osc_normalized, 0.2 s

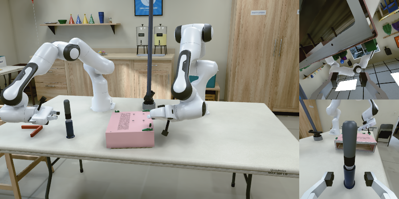R 578 -426 138, -33 94 -9, 94 33 0, 59. L 561 116 150, -18 -94 -28, 85 -29 44, 39. Camera 1748 316 617, -94 -17 -29, -17 99 -1

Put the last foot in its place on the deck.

[0.000, 0.000, 0.000, 0.000, 0.000, 0.000, -0.48, -0.001, 0.000, 0.003, 0.036, -0.182, -0.133, 0.03]
